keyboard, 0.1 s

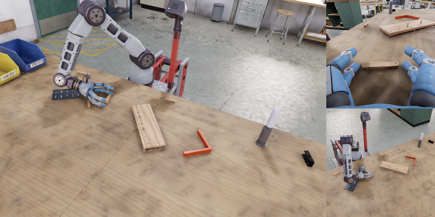R -238 737 1067, 95 25 -16, -17 0 -99, 97, tips 18 -56 147, 18 57 147, -18 57 147, -18 -57 147. Base. Camera 764, 5 59 80, 100 -9 0

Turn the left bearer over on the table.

> r1
